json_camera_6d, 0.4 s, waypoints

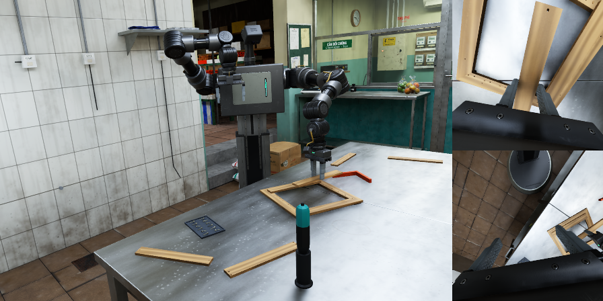R 24 -246 1642, 7 96 25, 100 -7 -4, 110. L 400 108 1475, 7 97 25, -50 -18 84, 38. Base. Camera 588, -7 -97 -25
{"right": {"position": [0.024, -0.246, 1.642], "rotation": [0.018, -0.256, 0.966, 0.997, -0.067, -0.036], "gripper": 0.110}, "left": {"position": [0.400, 0.108, 1.475], "rotation": [-0.862, 0.181, -0.474, -0.503, -0.181, 0.845], "gripper": 0.038}, "base": [0.000, 0.000, 0.000]}

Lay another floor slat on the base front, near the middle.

{"right": {"position": [0.024, -0.247, 1.642], "rotation": [0.023, -0.255, 0.967, 0.997, -0.067, -0.041], "gripper": 0.110}, "left": {"position": [0.342, 0.132, 1.455], "rotation": [-0.931, 0.147, -0.334, -0.359, -0.207, 0.910], "gripper": 0.033}, "base": [0.000, 0.000, -0.001]}
